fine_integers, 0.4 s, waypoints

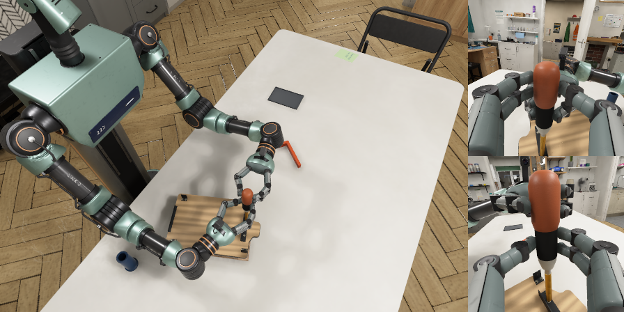R 619 -24 214, 19 98 -2, 98 -19 -1, 22, tips 0 -19 144, 12 20 146, -12 20 146. L 622 -9 262, 15 -99 0, -99 -15 3, 27, tips 0 23 144, 12 -22 146, -12 -22 146. Base. Camera 833 -365 1088, -32 46 -83, 86 51 -5
61940,-2355,21400,-13687,-11204,-13310,2245,0,-1928,14433,1152,2040,14614,-1151,2013,14604,62156,-851,26184,13297,-11081,13055,2741,0,2273,14440,1151,-2179,14632,-1151,-2178,14610,0,0,0

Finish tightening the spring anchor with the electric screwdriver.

61902,-2392,20987,-13677,-11205,-13310,801,0,1141,12801,1151,-622,13470,-1152,-663,13452,62144,-754,25775,13287,-11103,13046,1256,0,-826,12940,1152,522,13524,-1151,420,13517,3,1,2
